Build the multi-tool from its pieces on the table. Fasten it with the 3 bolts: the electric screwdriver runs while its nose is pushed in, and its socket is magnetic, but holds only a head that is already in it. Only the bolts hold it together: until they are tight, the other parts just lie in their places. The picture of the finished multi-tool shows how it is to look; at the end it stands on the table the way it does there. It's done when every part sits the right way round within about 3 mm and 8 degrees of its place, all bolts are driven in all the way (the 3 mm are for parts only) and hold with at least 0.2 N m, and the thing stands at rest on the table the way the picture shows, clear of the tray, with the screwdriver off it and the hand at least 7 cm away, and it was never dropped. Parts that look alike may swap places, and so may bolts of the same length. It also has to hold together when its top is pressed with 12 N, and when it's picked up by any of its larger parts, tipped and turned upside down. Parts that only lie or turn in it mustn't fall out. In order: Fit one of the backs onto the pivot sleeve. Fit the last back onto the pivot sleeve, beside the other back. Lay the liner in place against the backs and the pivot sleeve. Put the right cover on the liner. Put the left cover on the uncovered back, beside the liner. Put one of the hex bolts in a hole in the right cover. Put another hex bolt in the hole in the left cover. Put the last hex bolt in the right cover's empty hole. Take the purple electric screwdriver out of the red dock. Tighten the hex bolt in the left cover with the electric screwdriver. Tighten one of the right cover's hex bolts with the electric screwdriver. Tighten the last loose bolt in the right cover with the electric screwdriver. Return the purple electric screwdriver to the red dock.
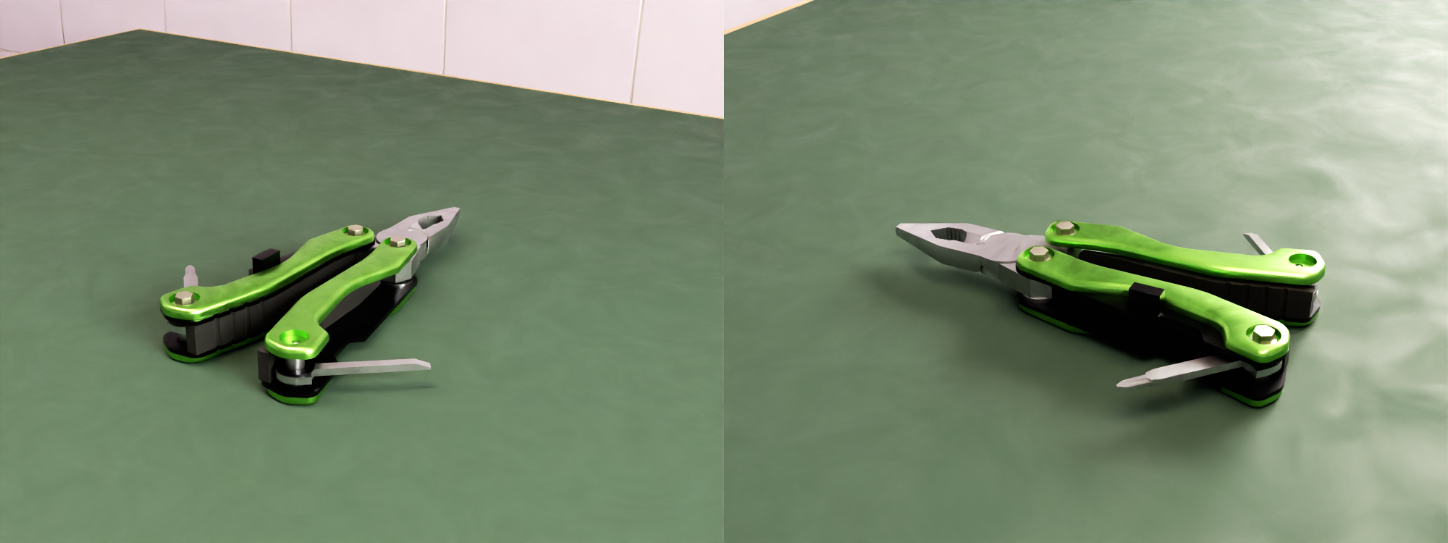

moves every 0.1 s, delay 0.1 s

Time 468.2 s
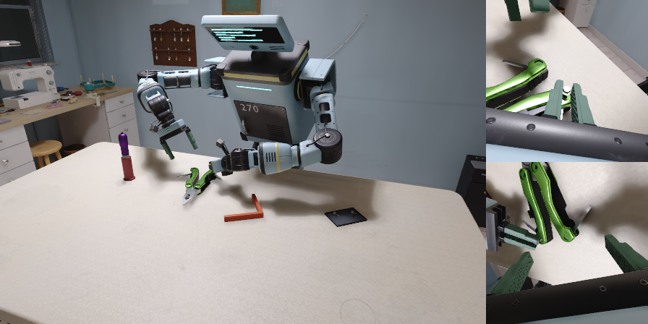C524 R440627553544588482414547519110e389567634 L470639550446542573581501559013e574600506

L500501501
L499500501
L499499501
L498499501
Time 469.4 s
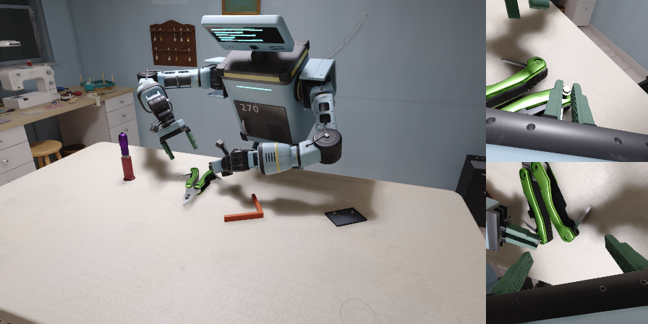C524 R440627553544588482414546519110e388567634 L469640550447543573581501559013e574600506

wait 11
L500501500
L500502500500500500515
L500501500500500500507
hold
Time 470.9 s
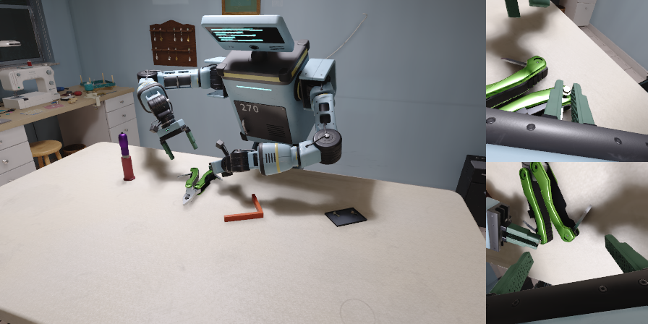C524 R440627553544588482414546519110e389567634 L469640550447543573581501559024e574600506

hold
L501499499
L503497496
L505494493
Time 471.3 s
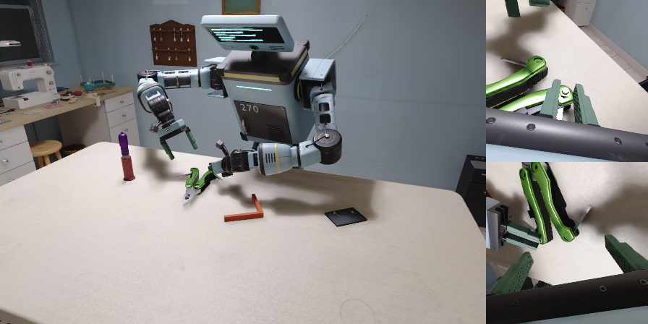C524 R440627553544588482414547519110e389567634 L470640549447543573581501559020e575600506

L507490491
L508484490500500500508
L508476489e509484493
L508473489500500500509
